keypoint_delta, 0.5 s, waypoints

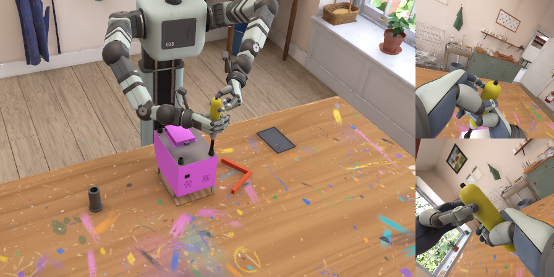R 124 889 1206, 93 -4 36, 36 -1 -93, 0, tips 12 47 97, 17 37 103, 4 32 100, -10 36 100. L 85 835 1192, -77 34 -54, -58 0 81, 16, tips 13 -20 104, 13 -59 105, 5 -38 53, -8 -36 46. Base. Camera 1218, 4 63 78, 100 -7 0

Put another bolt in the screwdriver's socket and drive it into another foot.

R500499501499498502501498494t506515491i498485492m500499499r500500500 L500496500509500488491500512t501488496i501511497m500500500r500500500 B500500500
